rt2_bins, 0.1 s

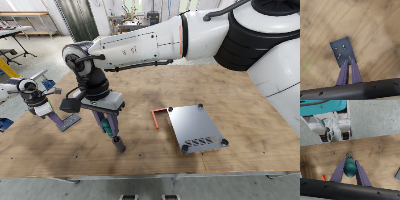R 336 149 196, -13 3 -99, 26 97 0, 33. L 461 512 44, -4 4 -100, -69 -73 0, 9. Base. Head 0 45. Camera 151 0 542, 71 0 -71, 0 -100 0

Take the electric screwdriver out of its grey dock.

0 128 128 138 128 129 128 254 128 128 124 129 128 127 236 128 128 128 128 128
